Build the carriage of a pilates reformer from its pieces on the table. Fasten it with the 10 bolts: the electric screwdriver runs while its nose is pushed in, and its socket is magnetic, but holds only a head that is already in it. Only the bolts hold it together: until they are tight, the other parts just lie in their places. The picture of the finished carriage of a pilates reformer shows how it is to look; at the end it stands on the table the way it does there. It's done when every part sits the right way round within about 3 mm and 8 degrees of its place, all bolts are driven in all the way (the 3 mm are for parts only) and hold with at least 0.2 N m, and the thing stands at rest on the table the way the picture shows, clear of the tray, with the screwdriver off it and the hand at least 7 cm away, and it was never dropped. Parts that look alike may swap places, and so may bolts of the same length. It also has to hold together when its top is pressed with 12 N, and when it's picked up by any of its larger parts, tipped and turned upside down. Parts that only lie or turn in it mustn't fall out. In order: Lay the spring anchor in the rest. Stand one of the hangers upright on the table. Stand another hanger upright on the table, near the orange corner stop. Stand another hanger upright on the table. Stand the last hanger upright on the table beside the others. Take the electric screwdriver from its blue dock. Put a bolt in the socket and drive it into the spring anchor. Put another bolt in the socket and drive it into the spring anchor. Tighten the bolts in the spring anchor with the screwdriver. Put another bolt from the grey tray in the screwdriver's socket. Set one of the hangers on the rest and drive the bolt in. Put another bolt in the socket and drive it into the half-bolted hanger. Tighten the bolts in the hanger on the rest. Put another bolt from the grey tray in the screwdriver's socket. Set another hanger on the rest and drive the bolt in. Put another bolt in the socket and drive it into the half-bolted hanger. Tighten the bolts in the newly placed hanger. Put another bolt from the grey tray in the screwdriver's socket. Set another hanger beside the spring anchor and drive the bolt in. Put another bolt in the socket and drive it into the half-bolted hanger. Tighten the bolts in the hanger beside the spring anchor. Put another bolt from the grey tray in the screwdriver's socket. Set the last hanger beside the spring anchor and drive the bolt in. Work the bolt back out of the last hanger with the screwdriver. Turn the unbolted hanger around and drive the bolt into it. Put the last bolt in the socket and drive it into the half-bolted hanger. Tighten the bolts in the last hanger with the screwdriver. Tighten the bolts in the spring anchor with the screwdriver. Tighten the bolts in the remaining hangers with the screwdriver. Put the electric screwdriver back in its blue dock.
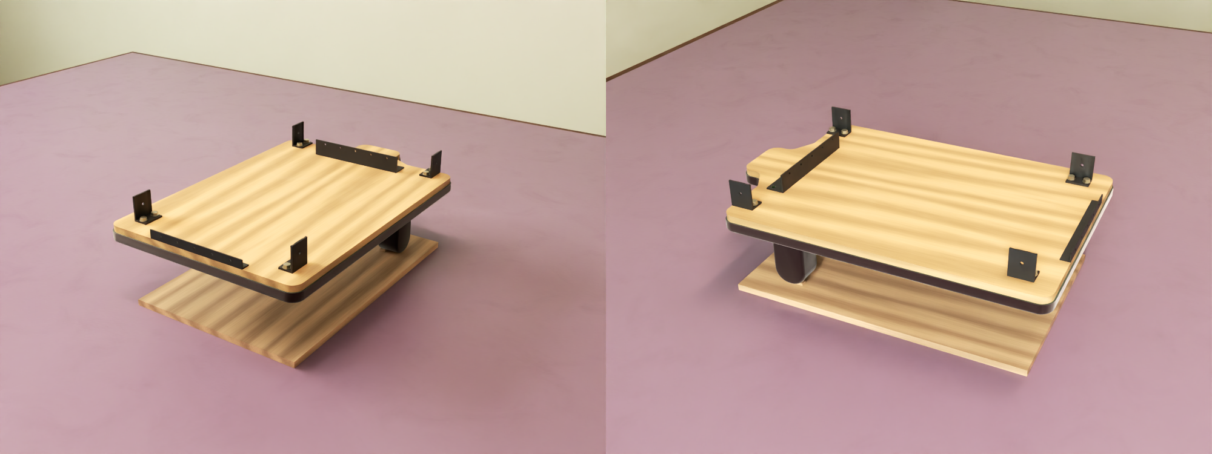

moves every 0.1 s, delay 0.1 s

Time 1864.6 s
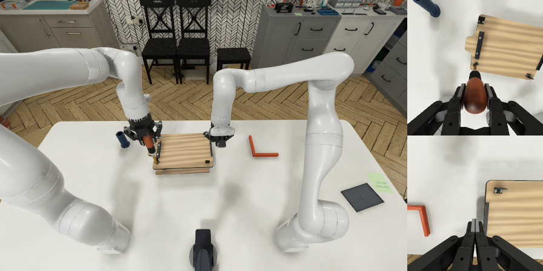C550 R518668375501600501400501493000e596578375 L448642359499600500597501523034e420529293

hold
hold
hold
hold
hold
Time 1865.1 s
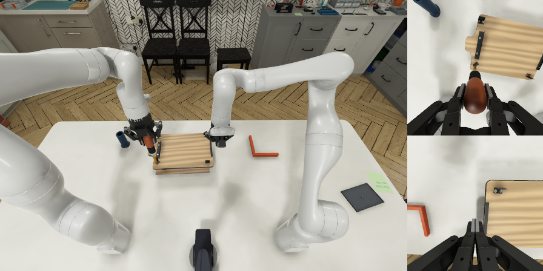C550 R518668375501600501400501493000e596578375 L448642359499600500597501523034e420529293

hold
hold
hold
hold
hold
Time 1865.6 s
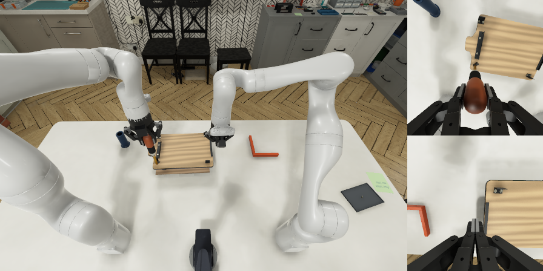C550 R518668375501600501400501493000e596578375 L448642359499600500597501523034e420529293

hold
hold
hold
hold
hold
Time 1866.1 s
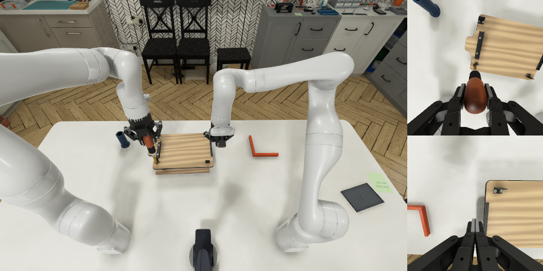C550 R518668375501600501400501493000e596578375 L448642359499600500597501523034e420529293

hold
hold
hold
hold
hold
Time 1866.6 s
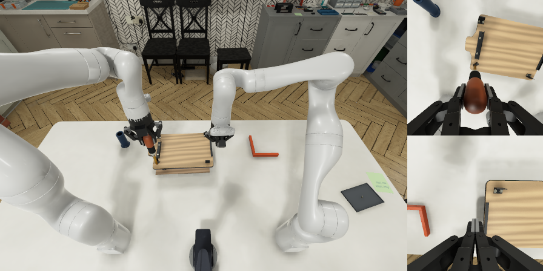C550 R518668375501600501400501493000e596578375 L448642359499600500597501523034e420529293

hold
hold
hold
hold
hold
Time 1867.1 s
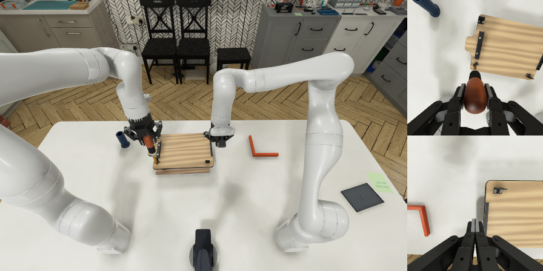C550 R518668375501600501400501493000e596578375 L448642359499600500597501523034e420529294

hold
hold
hold
hold
hold
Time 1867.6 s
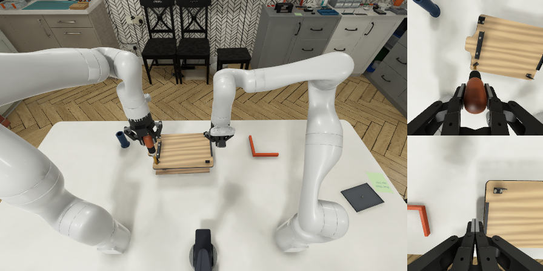C550 R518668375501600501400501493000e596578375 L448642359499600500597501523034e420529293

hold
hold
hold
hold
hold
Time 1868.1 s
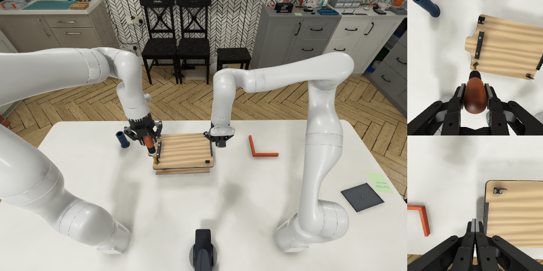C550 R518668375501600501400501493000e596578375 L448642359499600500597501523034e420529294

hold
hold
hold
hold
hold
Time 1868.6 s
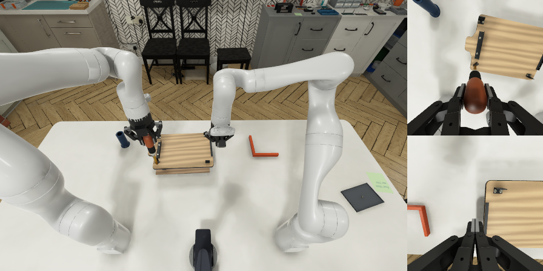C550 R518668375501600501400501493000e596578375 L448642359499600500597501523034e420529294

hold
hold
hold
hold
hold
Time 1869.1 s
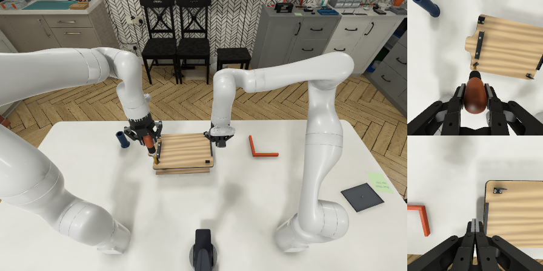C550 R518668375501600501400501493000e596578375 L448642359499600500597501523034e420529294

hold
hold
hold
hold
hold
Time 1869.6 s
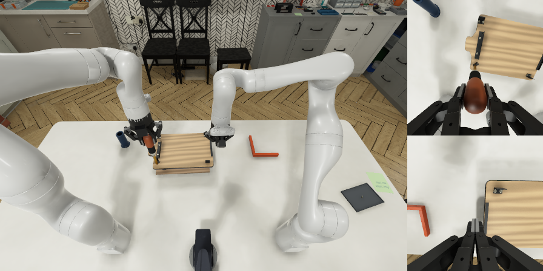C550 R518668375501600501400501493000e596578375 L448642359499600500597501523034e420529293

hold
hold
hold
hold
hold
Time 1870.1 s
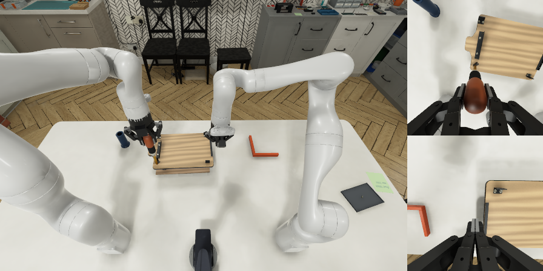C550 R518668375501600501400501493000e596578375 L448642359499600500597501523034e420529294

hold
hold
R505497500
R513492500
R524485499
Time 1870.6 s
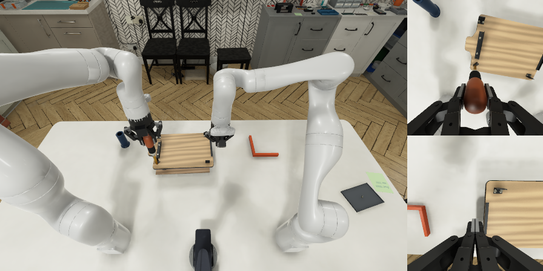C550 R519667375501600501400501493000e597578375 L448642359499600500597501523034e420529293

R533478498
R540472498
R544469498
R545469498
R546470498
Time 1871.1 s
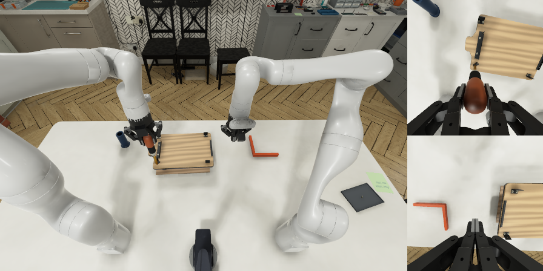C550 R537655374500600501400501493000e615571365 L448642359500600500597500523034e420529294

R545472497
R544471497
R544470497
R546470497
R546470497
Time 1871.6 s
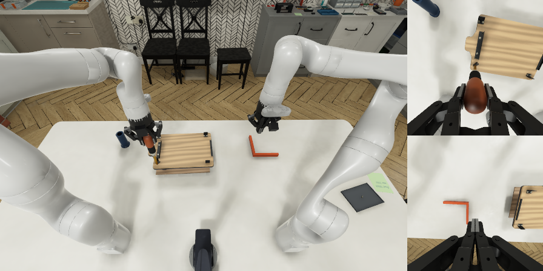C550 R560639373500600501400500493000e636567349 L448642359500600500597500523034e420529294

R544471496
R536476498e516492470
R526483499e508489474
R515490500
R507496500
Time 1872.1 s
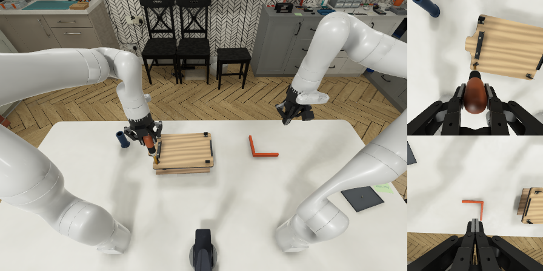C550 R581625371500600501400500493000e648565333 L448642359500600500597500523034e420529293

hold
hold
hold
hold
hold
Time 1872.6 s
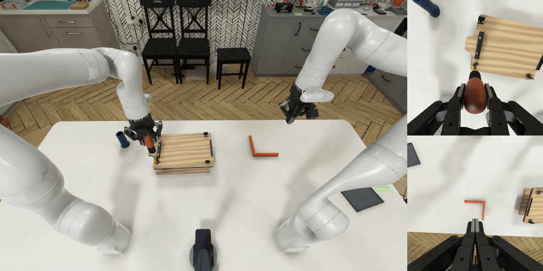C550 R582624371501600501400501493000e648564332 L448642359500600500597500523034e420529293

hold
hold
hold
R501499500501501500500
R502497500
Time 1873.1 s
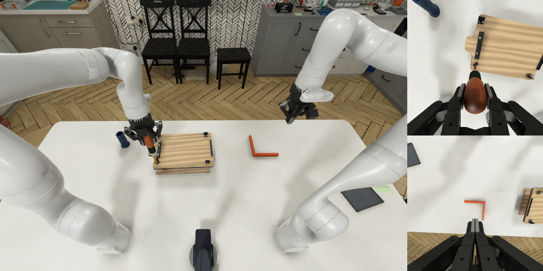C550 R582624371501600501400501493000e648564332 L448642359500600500597500523034e420529294

R502495499501502501500
R502494499502502501500
R503493499502503501500
R503492499502503500500
R504491499503504501500
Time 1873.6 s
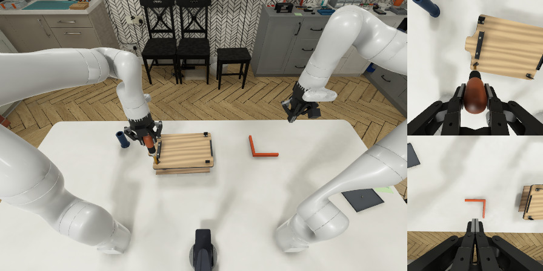C550 R583622371500600503400500496000e649563329 L448642359500600500597500523034e420529293

R504490498504504501500
R505489497504504501500e503493481
R505488497504504501500
R505487497504505501500
R505486496505506501500e501492478
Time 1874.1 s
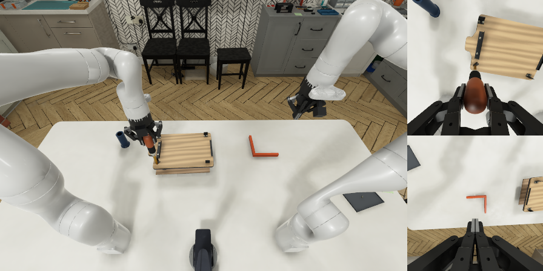C550 R586616369499599510400498504000e651560321 L448642359500600500597500523034e420529294

R505484495505506500500
R505484495505506500500e499491476
R505484495506506501500
R504484494506507501500e498491473
R504483493506507500500
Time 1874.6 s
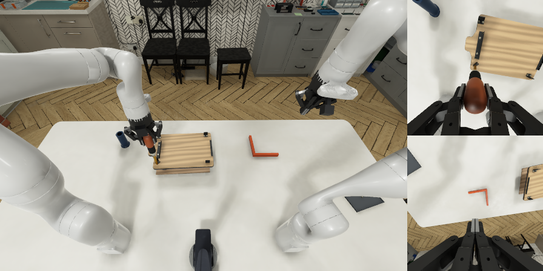C550 R588609367499598519401497514000e651556309 L448642359500600500597500523034e420529294

R503482493506507500500e493489472
R503483492506508500500e492489470
R501483492506507500500e490489471
R501484491506507499500e489489472
R500484492506508499500e487489473
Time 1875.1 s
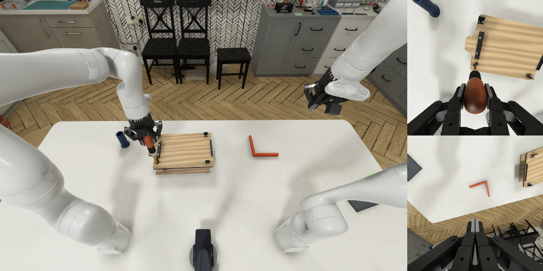C550 R590599363503595531404494528000e647550293 L448642359500600500597500523034e420529294

R498485492506508499500e485489473
R497486492506507499500e483489473
R496487492505507498500e481489474
R495488492505508498500e479489476
R494489493505508498500e478490478
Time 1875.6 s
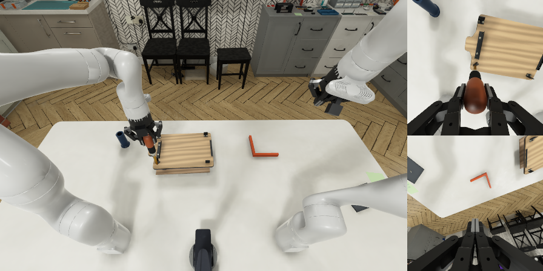C550 R589591359509591540408492539000e639544279 L448642359500600500597500523034e420529294

R493491494505508498500e477490479
R492493495504507498500e475490481
R491495496503507497500e473490484
R490496498503507497500e472490486
R489499499503507498500e472491488
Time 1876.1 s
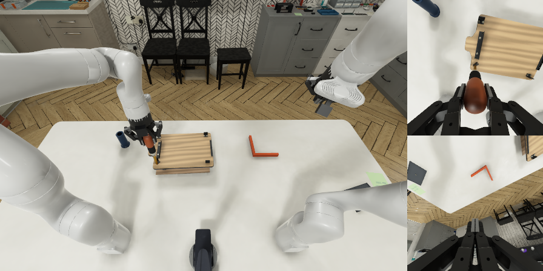C550 R585586355520587546415492552000e626539268 L448642359500600500597500523034e420529294

R490501499502507498500e472492490
R490503501501507498500e471492494
R490504503501507498500e471492497
R490507503501507498500e472493500
R490509504500507498500e473493502
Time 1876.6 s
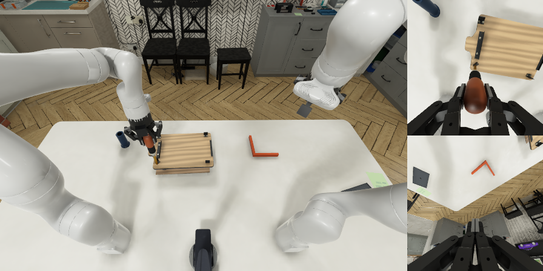C550 R579587356530584545423494563000e611534264 L448642359500600500597500523034e420529293

R491511506499507499500e473493505
R492512507499507499500e475494507
R492514507499507500500e477495509
R493516508498507500500e479495512
R495517508497507500500e480496514
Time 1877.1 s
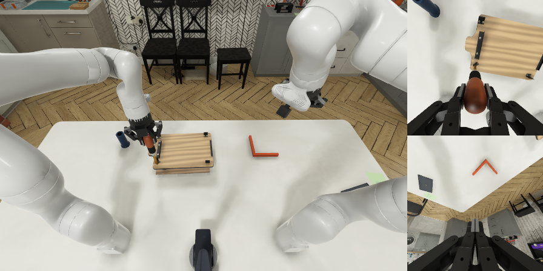C550 R574593359537584540432496573000e597531267 L448642359499600500597500523034e420529293

R496517508497506501500
R496518508497506502500e486497515
R497519509497507502500
R498520509497507502500
R499519508497507503500
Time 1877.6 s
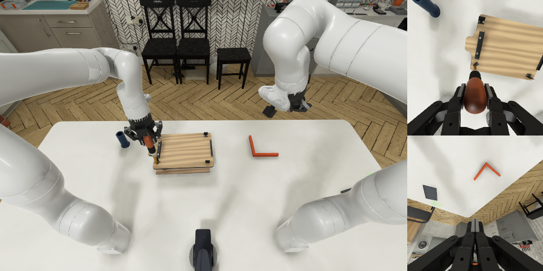C550 R572603363541586530441499581000e588529276 L448642359499600500597501523034e420529294

R500519507497507504500
R500519507497507504500
R501519506496506504500
R501519505496506505500e500500517
R501518505497507505500
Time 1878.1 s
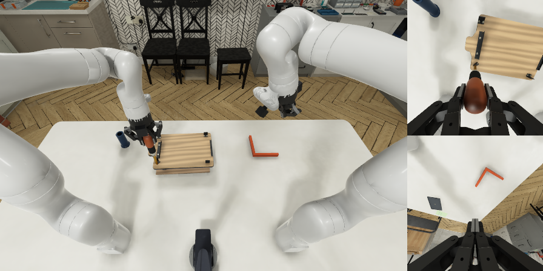C550 R572613367538590519452501588000e585528286 L448642359499600500597501523034e420529294

R501519506497508506500e508501520
R503520506496509507500
R502516505497508507500e511502517
R502514504498507506500
R501512503498506506500e511502511
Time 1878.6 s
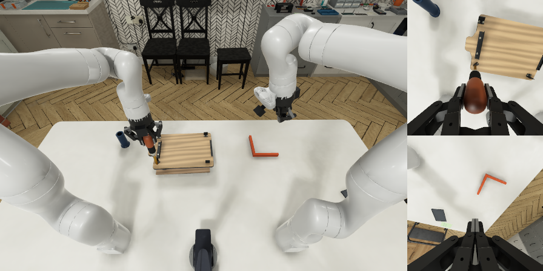C550 R573621370532594511463502593000e588529296 L448642359499600500597501523034e420529294

R502512503498506506500e513502512
R502510503498506506500e514502511
R502509503499506506500e513502509
R501508503499506506500
R501507502499506506500e512503507
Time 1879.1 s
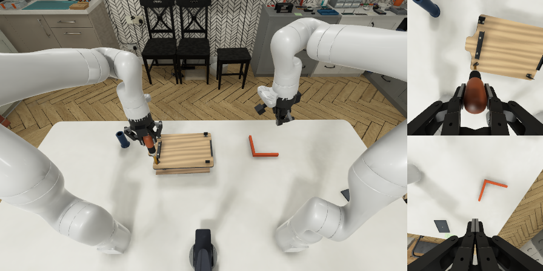C550 R574628372522598504475502597000e595530302 L448642359499600500597501523034e420529294

R501506502499505506500
R502505502499505505500e514503505
R501504502499505505500
R502503502499504505500e513503504
R501502502500504504500e512503502
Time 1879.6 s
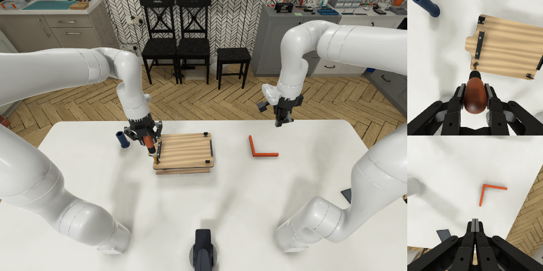C550 R575631373512599500485502599000e601531305 L448642359499600500597501523034e420529294

R501502501500504504500
R500502501500503504500e510502501
R501501501500503503500
R501501501500503503500e509502502
R500501501500503503500
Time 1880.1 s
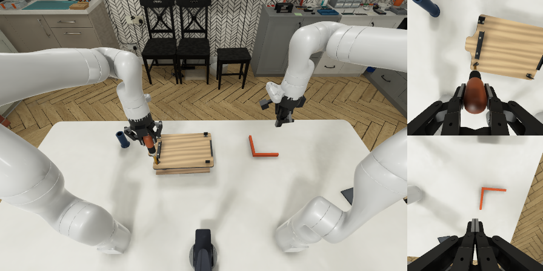C550 R575632374505600500491501600000e606533305 L448642359500600500597501523034e420529294

R501501501
R500500501500501501500
R501500501500501501500e506502501
R501500500500501501500
hold
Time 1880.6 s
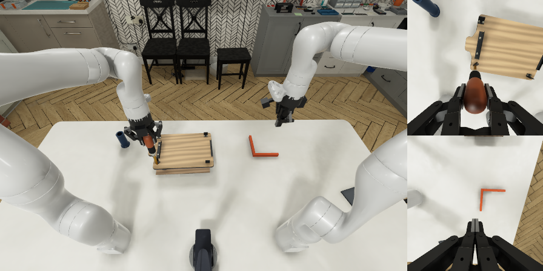C550 R575632374501600499494501600000e609533306 L448642359500600500597501523034e420529294

hold
hold
hold
hold
hold
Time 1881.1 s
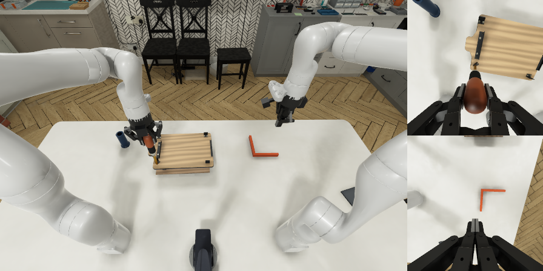C550 R576632374501600499495501600000e610533306 L448642359499600500597501523034e420529294

hold
hold
hold
hold
hold
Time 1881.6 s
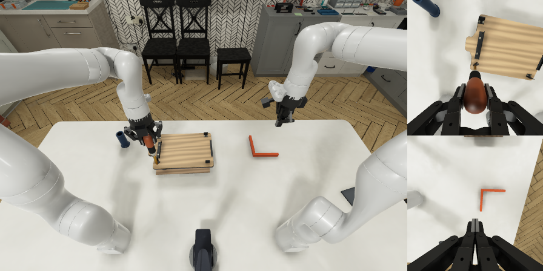C550 R576632374501600499495501600000e610533306 L448642359499600500597501523034e420529294

hold
hold
hold
hold
hold
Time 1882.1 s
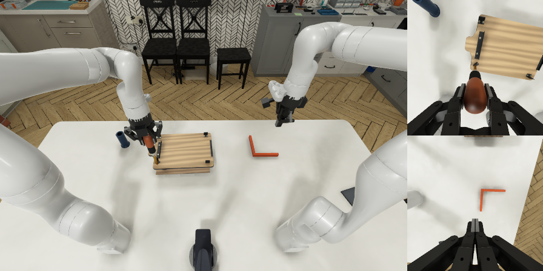C550 R576632374501600499495501600000e610533306 L448642359499600500597501523034e420529294

hold
hold
hold
hold
hold
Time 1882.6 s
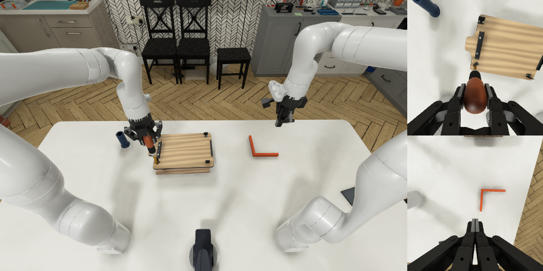C550 R576632374501600499495501600000e610533306 L448642359500600500597500523034e420529294

hold
hold
hold
hold
hold
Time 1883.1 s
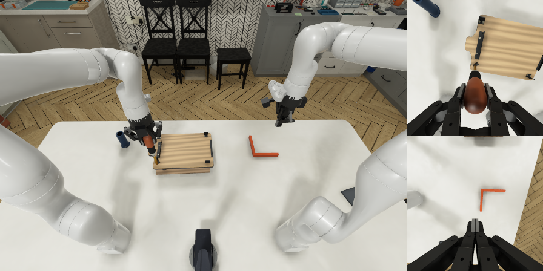C550 R576632374501600499495501600000e610533306 L448642359500600500597500523034e420529293

hold
hold
hold
hold
hold
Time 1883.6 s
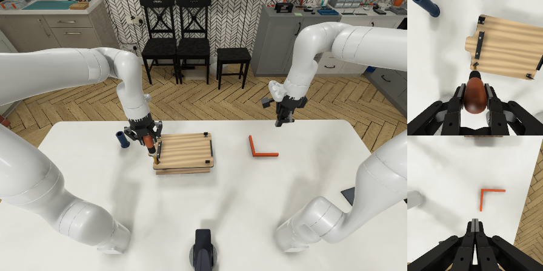C550 R576632374501600499495501600000e610533306 L448642359500600500597501523034e420529294

hold
hold
hold
hold
hold
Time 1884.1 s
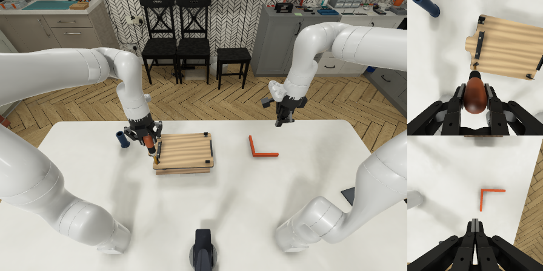C550 R576632374501600499495501600000e610533306 L448642359499600500597501523034e420529294

hold
hold
hold
hold
hold
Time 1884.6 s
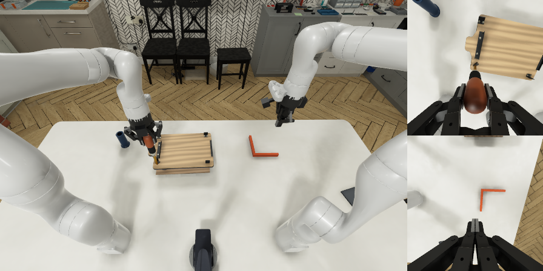C550 R576632374501600499495501600000e610533306 L448642359500600500597500523034e420529294

hold
hold
hold
hold
hold
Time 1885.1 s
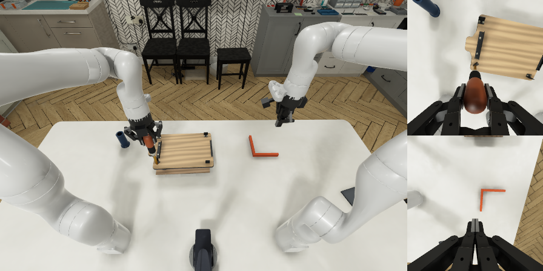C550 R576632374501600499495501600000e610533306 L448642359499600500597501523034e420529294

hold
hold
hold
hold
hold
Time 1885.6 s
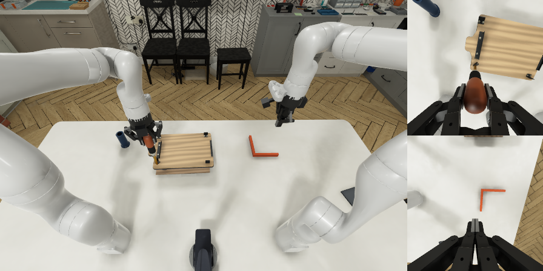C550 R576632374501600499495501600000e610533306 L448642359500600500597501523034e420529294

hold
hold
hold
R499501500
R492503500
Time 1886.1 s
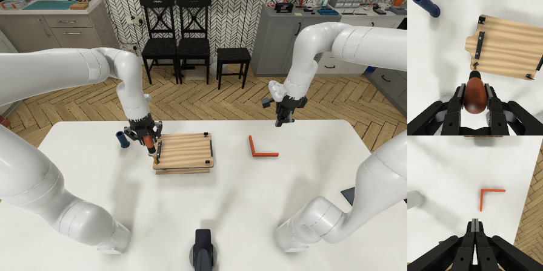C550 R576632374501600499495501600000e610533306 L448642359499600500597501523034e420529293

R482508499500500499514
R470514499500500499506
R462519499500500499507
R457521500500500498500
R454522500501500498505
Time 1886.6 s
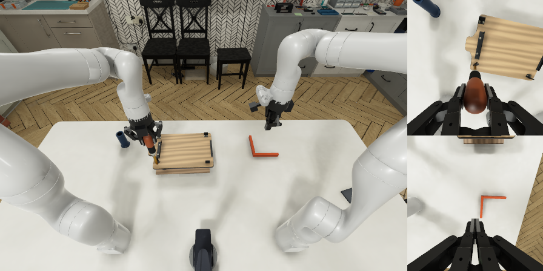C550 R564638374502600499495501600004e607535313 L448642359499600500597501523034e420529294

R453523500501500498500
R454523500501500498503
R454522499501500498500
R455521499
R455521500501499499500e469517534
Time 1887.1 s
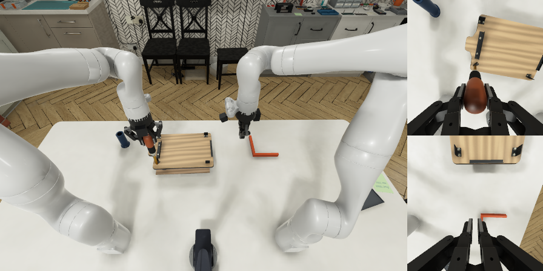C550 R540650374507600499495501600010e595540334 L448642359499600500597501523034e420529294

R455523500501499498503
R455524499500500498500
R456524499
R462525499501500499500
R470525499
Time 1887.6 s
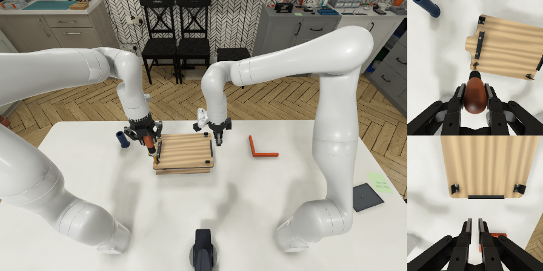C550 R516662374510599498495502600013e576550350 L448642359499600500597501523034e420529294

R484522500
R495517501501500500505
R500509501
hold
hold
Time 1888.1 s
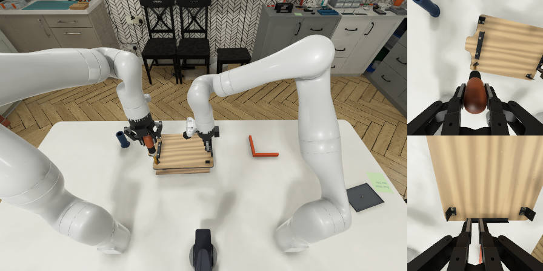C550 R508673374512599500495501600016e566556356 L448642359499600500597501523034e420529294

R501499500500500500497
hold
hold
hold
hold
